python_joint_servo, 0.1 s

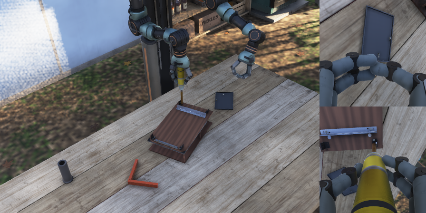R joints -9 -3 113 -3 -103 158, 363 -223 980, 0 1 -100, -93 -36 0, 24, tips 0 -20 145, 12 21 146, -12 20 146. L joints 6 0 69 35 -78 43, 430 106 869, 0 -56 -83, -62 -65 44, 0, tips 0 5 129, 12 -3 129, -12 -4 130. Torso joints 942. Base. Camera 1500 -1147 2012, -64 44 -63, 62 78 -8
right.servo_j([-0.162, -0.052, 1.965, -0.044, -1.804, 2.751])
right.gripper.move(0.024)
right.move_thumb(0.000, -0.020, 0.145)
right.move_index(0.012, 0.021, 0.146)
right.move_middle(-0.012, 0.020, 0.146)
left.servo_j([0.100, -0.001, 1.206, 0.609, -1.353, 0.749])
left.gripper.move(0.000)
left.move_thumb(0.000, 0.005, 0.129)
left.move_index(0.012, -0.003, 0.129)
left.move_middle(-0.012, -0.004, 0.130)
torso.move(0.942)
base.move(0.000, 0.000, 0.000)

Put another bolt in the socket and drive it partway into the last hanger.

right.servo_j([-0.159, -0.058, 1.989, -0.051, -1.831, 2.748])
right.gripper.move(0.009)
right.move_thumb(0.000, 0.006, 0.132)
right.move_index(0.012, 0.001, 0.138)
right.move_middle(-0.012, 0.000, 0.138)
left.servo_j([0.099, -0.001, 1.208, 0.610, -1.353, 0.749])
left.move_thumb(0.000, 0.004, 0.128)
left.move_index(0.012, -0.004, 0.129)
left.move_middle(-0.012, -0.003, 0.130)
